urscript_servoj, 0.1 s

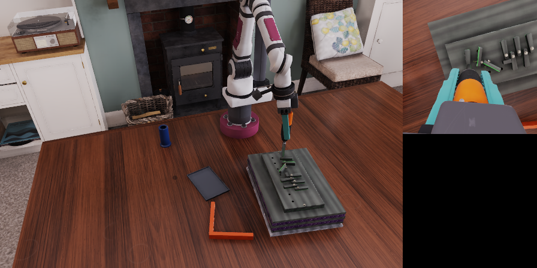R joints -1 10 116 -5 58 -85, 346 39 963, 9 15 -99, 89 -46 1, 30. Camera 1127 -416 1604, -79 17 -59, 25 97 -5
servoj([-0.0109, 0.1698, 2.0214, -0.0836, 1.0177, -1.4775])
rq_move(161)

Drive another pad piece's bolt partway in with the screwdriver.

servoj([-0.0064, 0.1765, 2.0232, -0.0690, 1.0150, -1.4913])
rq_move(255)
